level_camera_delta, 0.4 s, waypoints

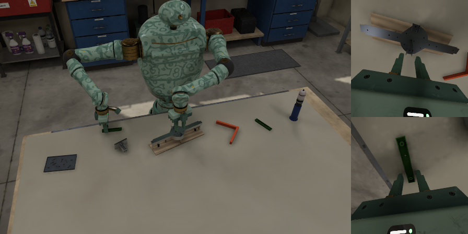R -387 1137 1185, -1 100 0, 15 0 -99, 34. L 23 1036 1086, 0 100 0, 86 0 51, 30. Base. Camera 1159, 0 66 75, 100 0 0

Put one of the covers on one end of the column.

R500508500500499501500 L500500501500501499500 B500501500
